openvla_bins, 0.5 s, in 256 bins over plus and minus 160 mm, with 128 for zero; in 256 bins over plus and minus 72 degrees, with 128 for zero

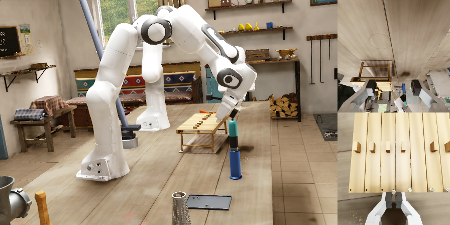R 234 33 1792, -44 81 39, 36 -23 90, 6. L 372 -84 2136, -6 98 -18, 93 -1 -36, 60. Camera 579, -9 -97 -22

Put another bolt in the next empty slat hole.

128 132 128 129 130 126 1 128 128 128 128 128 128 192
